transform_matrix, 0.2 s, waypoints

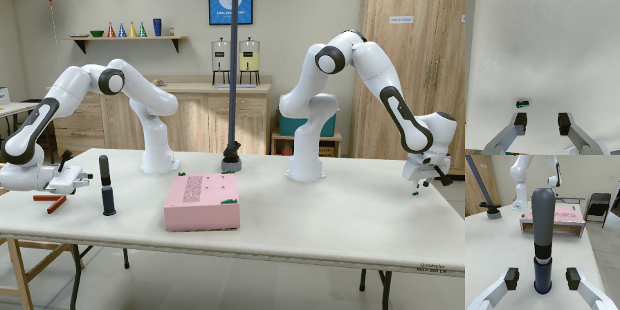R 578 -426 138, -33 94 -9, 94 33 0, 59. L 286 796 75, -14 -13 -98, 52 -85 4, 39. Camera 1748 316 617, -94 -17 -29, -17 99 -1
right matrix: -0.029 0.944 -0.328 0.578 0.082 0.329 0.941 -0.426 0.996 0.001 -0.087 0.138; gripper: 0.059
left matrix: 0.841 0.521 -0.144 0.286 0.506 -0.853 -0.130 0.796 -0.190 0.036 -0.981 0.075; gripper: 0.039

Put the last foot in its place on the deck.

right matrix: -0.029 0.944 -0.329 0.577 0.086 0.331 0.940 -0.427 0.996 -0.001 -0.091 0.138
left matrix: 0.748 0.646 -0.153 0.250 0.631 -0.763 -0.138 0.828 -0.206 0.006 -0.978 0.067
